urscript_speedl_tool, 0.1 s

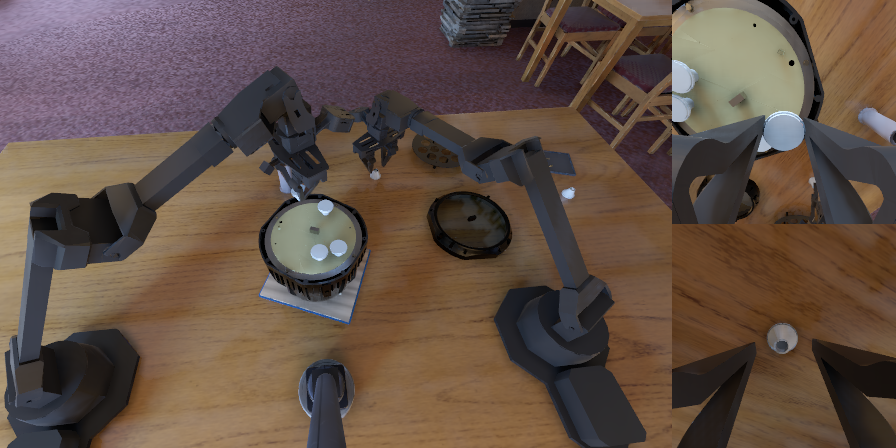R 115 617 655, 0 100 0, -81 0 -58, 46. L -69 435 396, 2 100 -1, -57 2 82, 31. Head -6 54. Camera 659, 0 81 59, 100 0 0

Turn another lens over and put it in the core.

speedl(in_tool([0.000, 0.000, 0.000, 0.00, 0.00, 0.00]), a=5) # right
rq_move(78) # right
speedl(in_tool([-0.007, -0.028, 0.105, -0.01, 0.10, 0.04]), a=5) # left
rq_move(142) # left
set_head([0.00, 0.00])
